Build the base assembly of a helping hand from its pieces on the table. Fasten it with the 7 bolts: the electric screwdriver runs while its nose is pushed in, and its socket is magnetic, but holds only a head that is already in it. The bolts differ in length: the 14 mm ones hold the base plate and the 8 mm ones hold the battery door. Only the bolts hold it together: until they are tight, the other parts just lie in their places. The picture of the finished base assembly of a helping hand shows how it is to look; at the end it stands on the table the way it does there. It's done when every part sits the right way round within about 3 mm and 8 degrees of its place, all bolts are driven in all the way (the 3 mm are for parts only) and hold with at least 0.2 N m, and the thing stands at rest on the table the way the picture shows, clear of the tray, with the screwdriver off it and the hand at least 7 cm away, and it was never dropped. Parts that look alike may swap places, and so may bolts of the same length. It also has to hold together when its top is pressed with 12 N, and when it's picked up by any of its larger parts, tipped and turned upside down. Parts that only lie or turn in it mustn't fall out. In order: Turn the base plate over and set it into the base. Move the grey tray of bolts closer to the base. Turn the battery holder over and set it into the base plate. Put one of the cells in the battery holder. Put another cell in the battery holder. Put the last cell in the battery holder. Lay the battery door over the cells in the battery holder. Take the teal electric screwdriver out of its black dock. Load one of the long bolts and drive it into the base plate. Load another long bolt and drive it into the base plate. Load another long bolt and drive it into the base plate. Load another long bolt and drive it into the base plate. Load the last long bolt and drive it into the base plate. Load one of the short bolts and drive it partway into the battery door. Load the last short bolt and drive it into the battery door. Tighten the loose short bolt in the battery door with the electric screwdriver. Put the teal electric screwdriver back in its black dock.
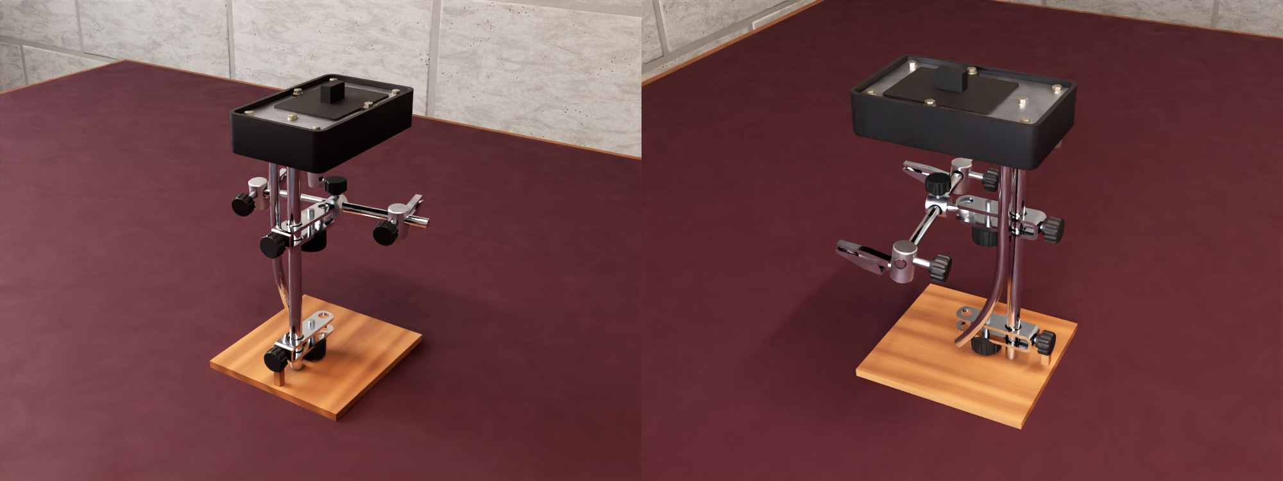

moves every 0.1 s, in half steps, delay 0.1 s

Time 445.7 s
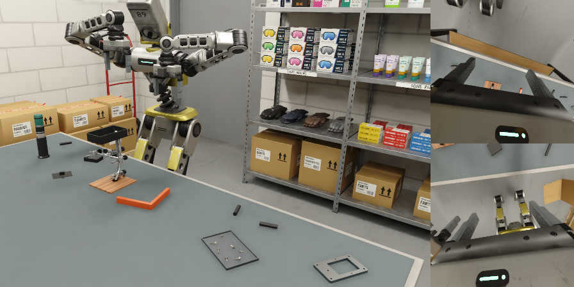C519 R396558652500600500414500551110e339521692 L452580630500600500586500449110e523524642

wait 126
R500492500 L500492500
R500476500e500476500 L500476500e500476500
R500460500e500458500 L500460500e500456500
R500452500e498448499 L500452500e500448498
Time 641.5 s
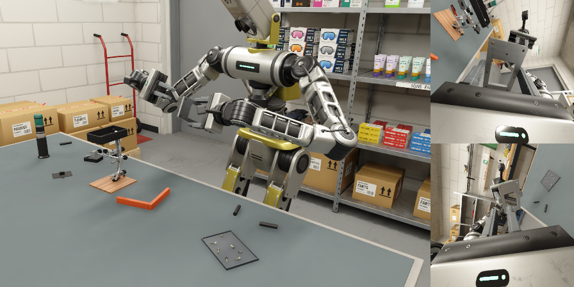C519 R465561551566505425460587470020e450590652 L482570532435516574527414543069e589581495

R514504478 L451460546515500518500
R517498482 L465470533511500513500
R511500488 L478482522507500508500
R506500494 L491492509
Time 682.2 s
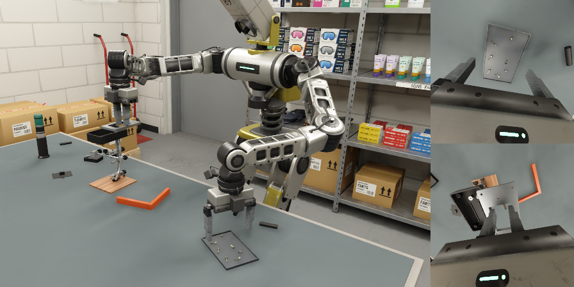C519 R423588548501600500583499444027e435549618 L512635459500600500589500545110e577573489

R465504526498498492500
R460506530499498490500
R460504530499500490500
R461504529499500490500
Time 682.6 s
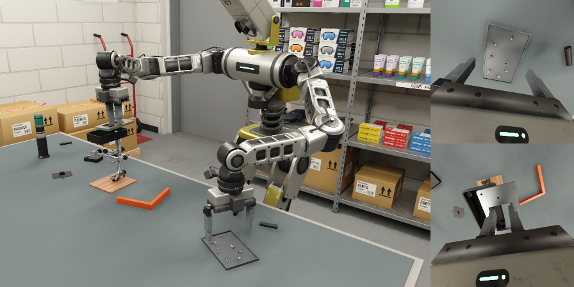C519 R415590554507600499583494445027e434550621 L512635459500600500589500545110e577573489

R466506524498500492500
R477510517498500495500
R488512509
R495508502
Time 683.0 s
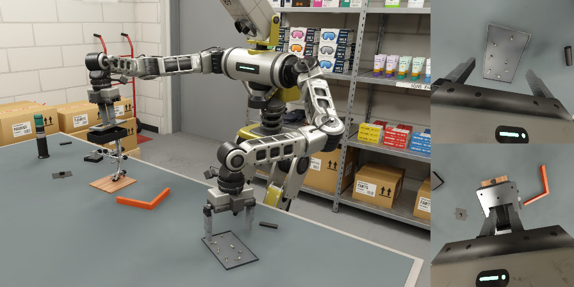C519 R409592558513599498583488445027e433550623 L512635459500600500589500545110e577573489

R497504501
hold
R502500501
R502498501501500498500
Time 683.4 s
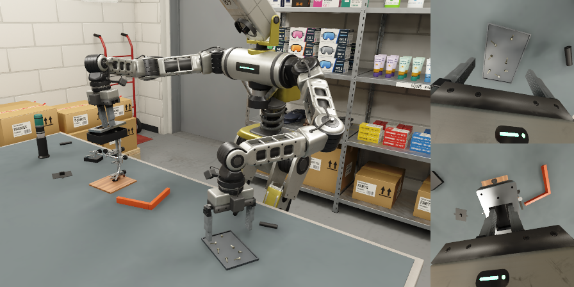C519 R409593558512599498583488445027e433551624 L512635459500600500589500545110e577573489

R500498500
hold
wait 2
R500500500
R500502500
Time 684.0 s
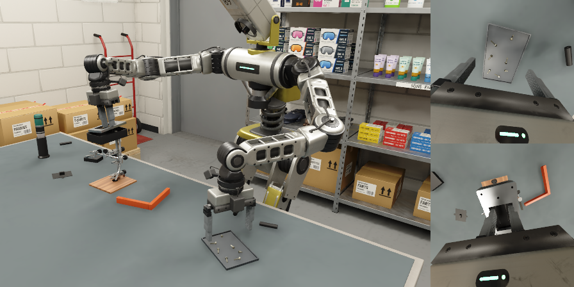C519 R409593558513599498583488445027e433551623 L512635459500600500589500545110e577573489

R500504500
R500506500
R501506498
R499504497
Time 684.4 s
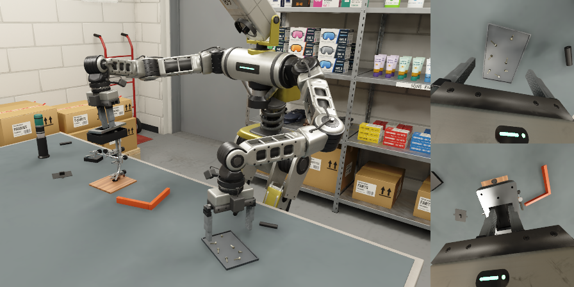C519 R409594558513599498583488445027e433551623 L512635459500600500589500545110e577573489

hold
R498498499
R499498497499500502500
R501500498496500503500
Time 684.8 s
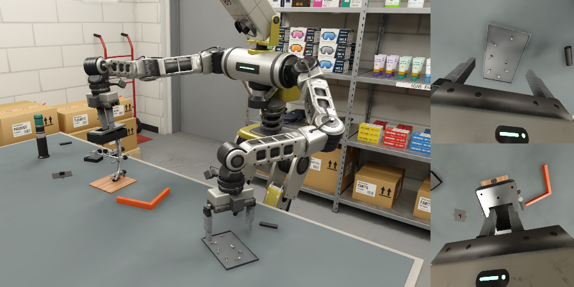C519 R408595558513599498583488445027e434551623 L512635459500600500589500545110e577573489

R500502500496500503500
R499504502494500503500
R500504500494500503500
R499502502
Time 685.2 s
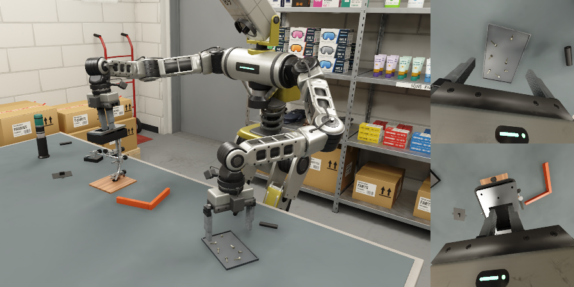C519 R408596558511599495583488445027e433552625 L512635459500600500589500545110e577573489

R498498503
R498498503
R499498502501500503500
R499500502503500504500
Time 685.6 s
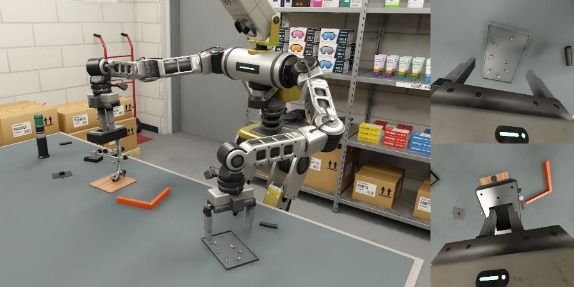C519 R408596558510599494583488445027e433553626 L512635459500600500589500545110e577573489

R499502502504500505500
R499504502505500507500
R500504500505500507500
R500504500505500507500
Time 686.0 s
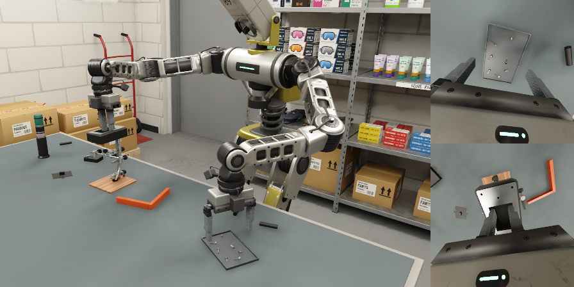C519 R408597558506600496583492445027e433553626 L512635459500600500589500545110e577573489

R500504500503500506500
R500504500504500505500
R500504500503500504500
R500506500503500504500
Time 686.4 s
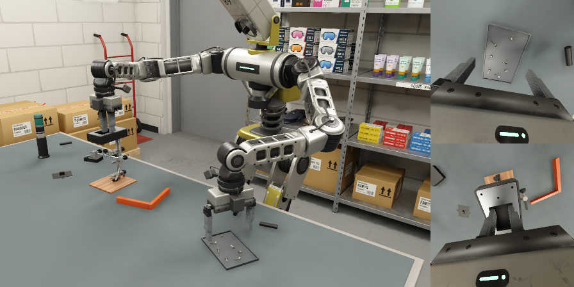C519 R408598558502600499583498445027e433553625 L512635459500600500589500545110e577573489

R500506500
R500506500
hold
R500508500
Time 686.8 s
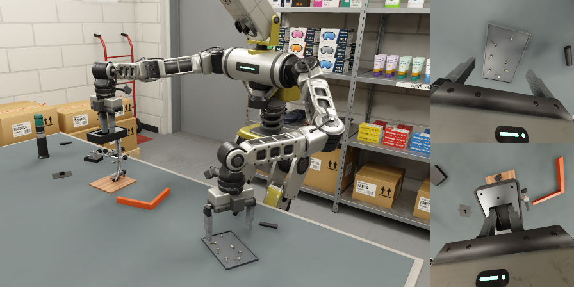C519 R408599558500600500583500445027e433553625 L512635459500600500589500545110e577573489

L500500500
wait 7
R500506500498500499490
R500506500498500499490
R500506500499500497490
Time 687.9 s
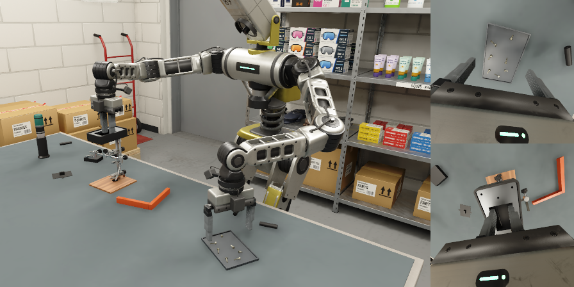C519 R408599558499600501583501445017e433553625 L512635459500600500589500545110e577573489

R502502501500500500503
R503500499500500500500
R500498500
R498492499
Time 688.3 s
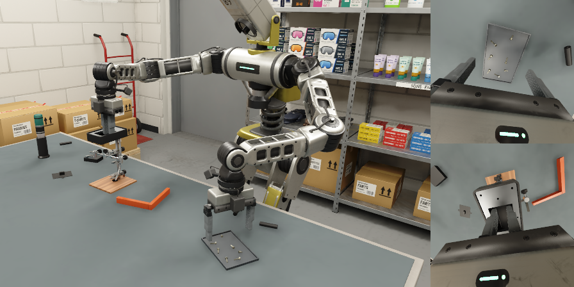C519 R408599558500600501583501445020e433553625 L512635459500600500589500545110e577573489

R500482500
R500472500
R500472500
R501478498498500499500
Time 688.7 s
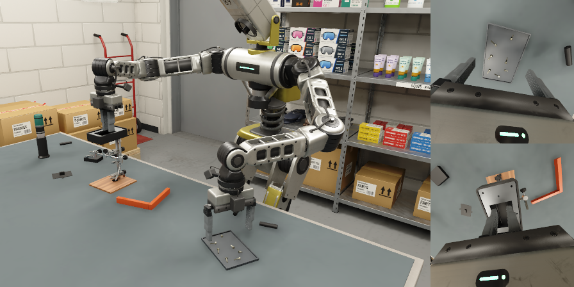C519 R408595558500600501583500445020e433552625 L512635459500600500589500545110e577573489

R501488498
hold
hold
hold
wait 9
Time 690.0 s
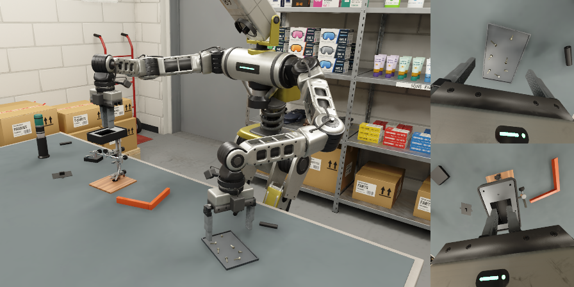C519 R408593558500600500583500445020e433550625 L512635459500600500589500545110e577573489

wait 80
L500502500
L500508500
L500518500
L500526500
L500532500
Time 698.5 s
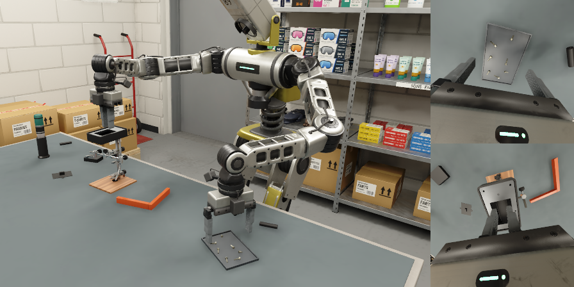C519 R408593558500600500583500445020e433550625 L512637459500600500589500545110e577574490

L500532500
L500526500
L500516500
L500508500
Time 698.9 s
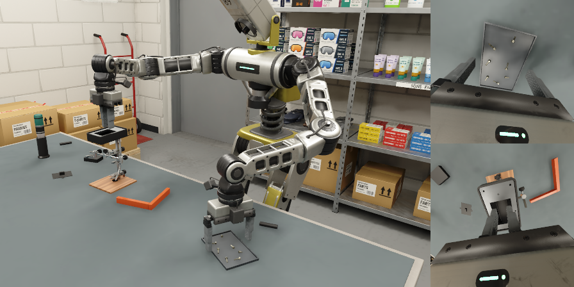C519 R408593558500600500583500445020e433550625 L512643459500600500589500545110e576576491

L500504500
hold
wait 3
L500502500
L500504500
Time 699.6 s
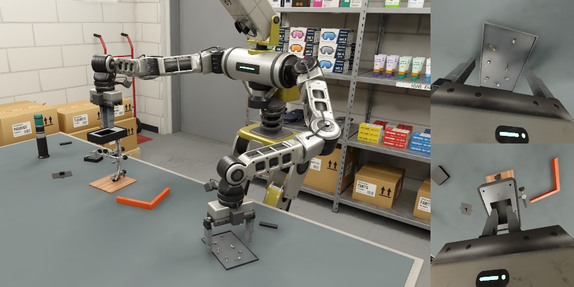C519 R408593558500600500583500445020e433550625 L512644459500600500589500545110e576576491

L500508500
L500510500
L500510500
L500510500
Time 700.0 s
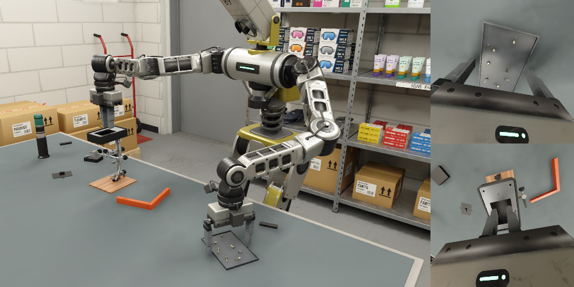C519 R408593558500600500583500445020e433550625 L512646459500600500589500545110e575577491

L500510500
L500508500
L500500500
hold
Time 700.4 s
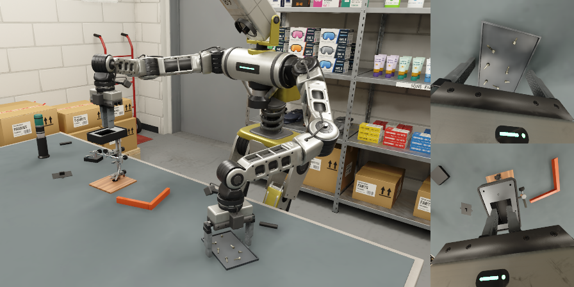C519 R408593558500600500583500445020e433550625 L512647459500600500589500545110e575577492

hold
hold
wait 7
L500500500500500500460
L500500500500500500460
